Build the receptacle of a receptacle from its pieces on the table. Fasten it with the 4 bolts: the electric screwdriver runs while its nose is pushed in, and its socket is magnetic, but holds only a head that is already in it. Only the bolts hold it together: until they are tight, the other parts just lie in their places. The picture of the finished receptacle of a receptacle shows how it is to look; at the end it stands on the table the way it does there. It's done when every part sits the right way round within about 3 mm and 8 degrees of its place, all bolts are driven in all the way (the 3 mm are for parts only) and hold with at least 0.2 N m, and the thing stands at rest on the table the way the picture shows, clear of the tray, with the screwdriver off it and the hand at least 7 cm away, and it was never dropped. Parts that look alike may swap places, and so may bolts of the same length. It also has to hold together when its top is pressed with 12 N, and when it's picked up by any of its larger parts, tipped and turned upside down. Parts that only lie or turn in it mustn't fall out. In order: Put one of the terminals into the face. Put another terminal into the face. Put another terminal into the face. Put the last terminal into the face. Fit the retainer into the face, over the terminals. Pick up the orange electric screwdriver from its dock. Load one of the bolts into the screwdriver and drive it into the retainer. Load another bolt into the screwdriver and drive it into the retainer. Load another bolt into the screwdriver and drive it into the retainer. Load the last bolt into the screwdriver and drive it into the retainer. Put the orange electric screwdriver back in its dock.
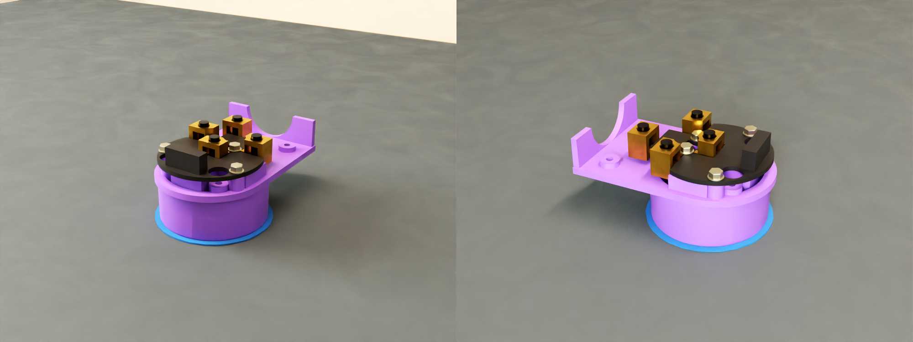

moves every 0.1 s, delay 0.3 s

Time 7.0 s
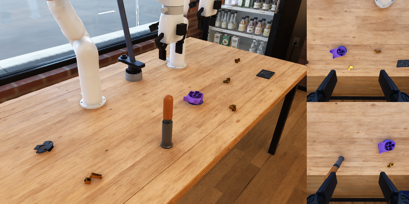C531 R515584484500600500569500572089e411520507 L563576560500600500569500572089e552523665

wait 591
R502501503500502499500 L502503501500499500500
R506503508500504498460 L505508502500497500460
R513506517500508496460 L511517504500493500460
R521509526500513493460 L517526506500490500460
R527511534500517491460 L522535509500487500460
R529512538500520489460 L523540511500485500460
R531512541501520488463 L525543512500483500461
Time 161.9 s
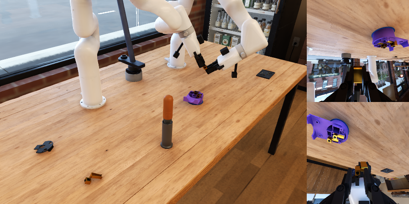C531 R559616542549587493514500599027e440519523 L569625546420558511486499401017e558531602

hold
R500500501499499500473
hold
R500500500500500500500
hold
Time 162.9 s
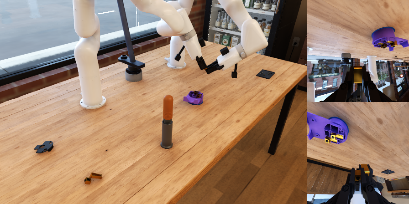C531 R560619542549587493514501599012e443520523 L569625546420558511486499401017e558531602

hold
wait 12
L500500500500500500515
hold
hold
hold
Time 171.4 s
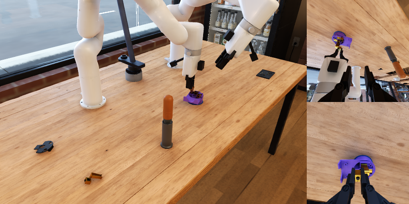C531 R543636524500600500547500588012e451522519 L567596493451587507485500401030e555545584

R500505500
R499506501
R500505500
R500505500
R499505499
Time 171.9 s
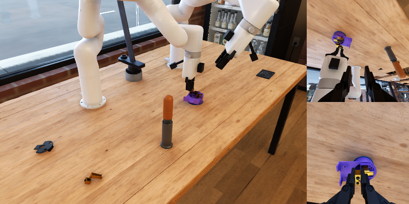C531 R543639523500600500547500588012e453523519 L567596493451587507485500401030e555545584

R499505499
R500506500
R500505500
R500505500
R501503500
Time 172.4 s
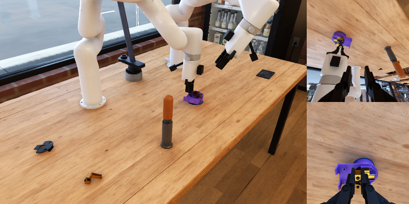C531 R543642523500600500547500588012e454524519 L567596493451587507485500401030e555545584

hold
R501501500
R500502500
hold
R500501500
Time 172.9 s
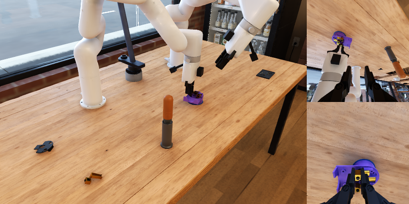C531 R543644523500600500547500588012e455524519 L567596493451587507485500401030e555545584

hold
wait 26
R500500500500500500515
R500500500500500500507
hold
R500500500
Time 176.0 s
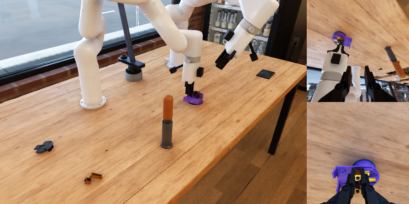C531 R543644523500600500547500588012e456524519 L567596493451587507485500401030e555545584

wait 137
R500498500 L499500499
R500494500 L496502496
R500487499 L492505492
R499479497500502500500 L486510487
R495472491500505500509 L483513483
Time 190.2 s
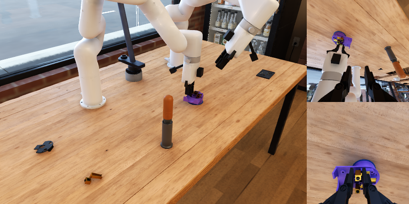C531 R543644523500600500547500588019e456524519 L567596493451587507485500401030e555545584

R488470482500509500500 L481514482
R481470473501514501500 L484512483
R477471467501518501500 L488509487
R475471463500520501500 L492506492
R473473464500520501500
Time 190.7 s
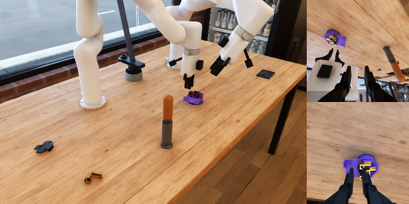C531 R541633520501600500553500585020e447521519 L560601486451587508485500401030e554551580

R473472463500520501500 L500500499
R474471462500521500500
R474471463500520501500
R473470462500521501500e474500501
R473471463500520501500
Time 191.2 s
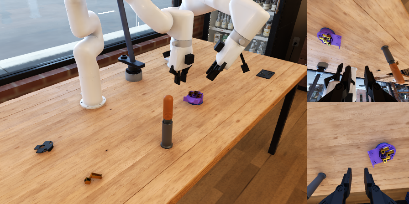C531 R527618501501600501579499561028e429518520 L556603482451587507485500401030e554554577

R472472463500521501500
R473472462500521501500
R474473462500520501500
R473475461500520501500
R473480461499520501500
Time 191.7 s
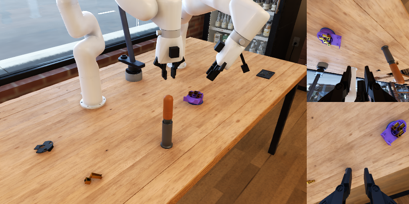C531 R513603482501600501596499527028e416518521 L556603482451587507485500401030e554554577

R473491462499520501500
R474504463500520500500
R475516462500520500500
R477526464500519501500
R476531464500519501500
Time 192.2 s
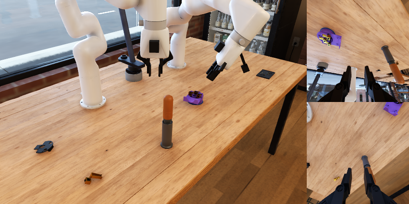C531 R498592462500600500600500491028e412518523 L556603482451587507485500401030e554554577

R476531465499519500500
R475531464499520500500
R474531464499520500500
R473531463499519500500
R474532463499519500500
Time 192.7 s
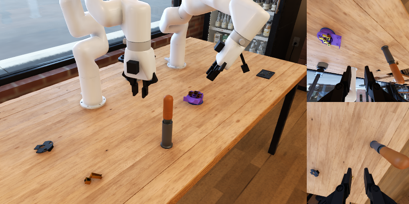C531 R485604442500600500590500456028e417518520 L556603482451587507485500401030e554554577

R476532464500519499500
R474532463499520499500
R474531463499519500500
R474531464499519500500
R476530466499519500500
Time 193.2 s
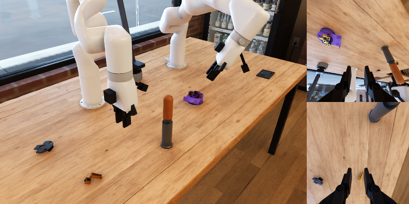C531 R472621423500600501569501427028e428518510 L556603482451587507485500401030e554554577

R478527468499518500500
R483524474499515500500
R488516481499510500500
R494509488499506500500
R499504494
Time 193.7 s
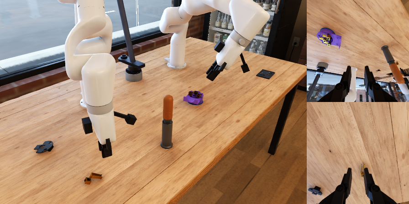C531 R458637405499600501540501408028e440524495 L556603482451587507485500401030e554554577

hold
hold
hold
hold
hold
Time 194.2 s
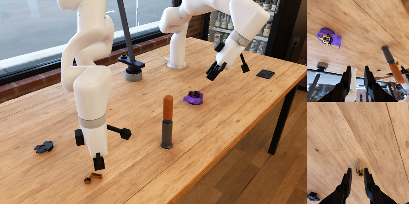C531 R455641399499600500529500404028e443527489 L556603482451587507485500401030e554554577

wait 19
R499505500
R498511499500500499500
R497518499
R497522497
R498522498
R499520500
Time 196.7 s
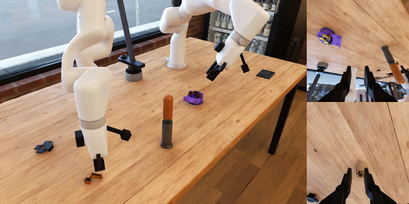C531 R455644399500600500530500405028e444527489 L556603482451587507485500401030e554554577

R500514500
R500510501
R500504500
hold
hold
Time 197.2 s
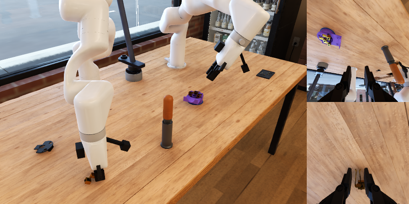C531 R454654399500600500530500405028e447531483 L556603482451587507485500401030e554554577

R500500500500500500472
hold
hold
hold
hold
hold
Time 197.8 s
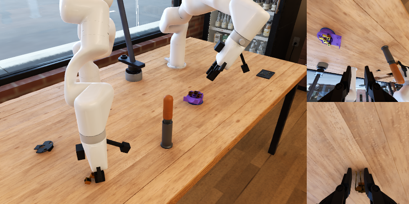C531 R454655399500600500530500405025e447532483 L556603482451587507485500401030e554554577

hold
hold
hold
hold
hold
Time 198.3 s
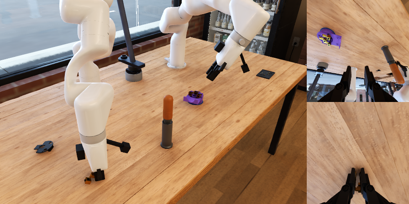C531 R454655399500600500530500405012e447532483 L556603482451587507485500401030e554554577

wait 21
R500498500
R501493500
R501486500500501499500
R502477502500502499500
R504471506500506499500
R510469510500513499500
R515471516501521498500
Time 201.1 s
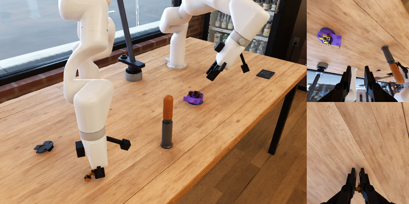C531 R454651399501600500529499404012e446531484 L556603482451587507485500401030e554554577

R521471520501527496500
R525473524502531495500
R526473525502532495500
R527472526503532495500
R526473527503532495500
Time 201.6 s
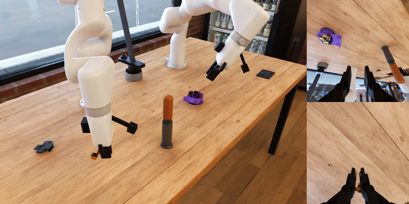C531 R462635407506600499495499400012e440523496 L556603482451587507485500401030e554554577

R526474529504532495500
R526473528504532495500
R527472527505533495500
R527473526505532495500
R525474527506532495500
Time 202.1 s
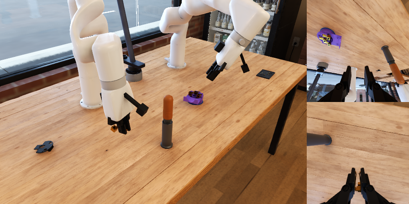C531 R476621421514599498440507420012e428518509 L556603482451587507485500401030e554554577

R526472527506532494500
R526472527507532494500e481502514
R526472528508532494500
R524473526508531494500
R526473527508531494500
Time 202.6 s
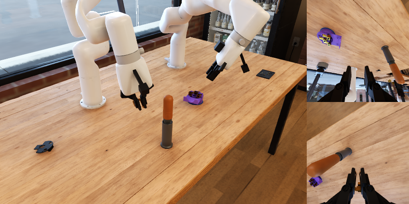C531 R490607435522597496407520468012e417518519 L556603482451587507485500401030e554554577

R526473526509531494500
R526474525510530494500
R526473525510531494500
R526475525510530494500
R526482526510530494500
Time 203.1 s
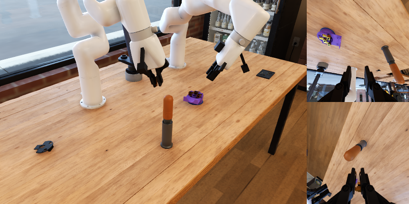C531 R503592449531595495409531527012e411519526 L556603482451587507485500401030e554554577

R524495526511529494500
R522512524511527494500
R521528521510525494500
R520540521510524495500
R520545522510524494500
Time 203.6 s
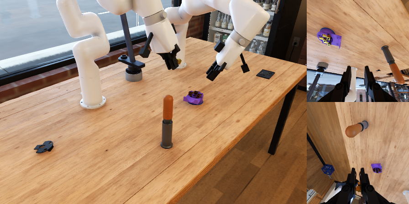C531 R517584463538592494441529575012e410519531 L556603482451587507485500401030e554554577

R520546522510524494500 L499501499
R519546522511523494500 L498503499
R519545522511523494500 L495508500
R517543520510521494500 L492513501
R515537517508517495500 L490517501
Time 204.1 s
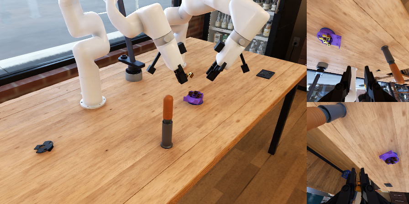C531 R528606474544590494482516597012e416518530 L556603482451587507485500401030e554554577

R511528512506513497500 L489518502e487491503
R508515507503507498500 L491516502
R503506503501503499500 L493510501
L498506501
hold
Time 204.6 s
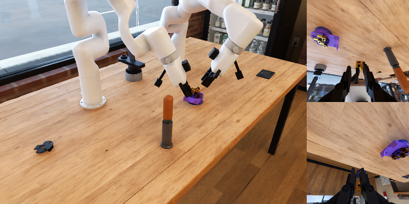C531 R535624483548587493514500599012e429518522 L551611483451587508485500401030e550551578

hold
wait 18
L499502500500500501500
L498505500500499502500
L496509500501499503500
L495512500501500503500
